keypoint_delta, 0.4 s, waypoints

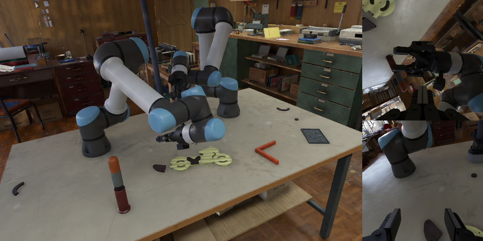R -98 510 895, -66 43 62, 75 26 61, 61. L -42 390 1005, -7 49 -87, 79 -50 -35, 0. Camera 1445, -3 44 90, 100 7 0

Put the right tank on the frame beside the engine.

R466476542542600425526572448 L500500500
